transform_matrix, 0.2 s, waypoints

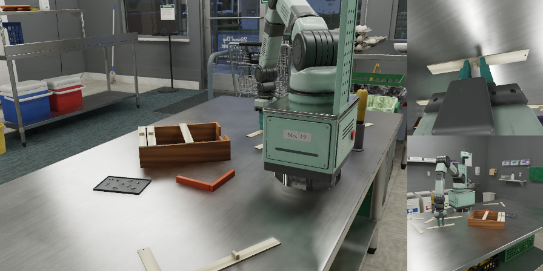R 303 -381 19, -1 0 -100, -20 -98 0, 24. Camera -332 1118 513, 51 -80 -31, -85 -53 -3
matrix: 0.980 -0.197 -0.009 0.303 -0.197 -0.980 0.001 -0.381 -0.009 0.001 -1.000 0.019; gripper: 0.024

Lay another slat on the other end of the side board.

matrix: 0.980 -0.198 -0.001 0.303 -0.198 -0.980 0.002 -0.381 -0.001 -0.002 -1.000 0.019; gripper: 0.000
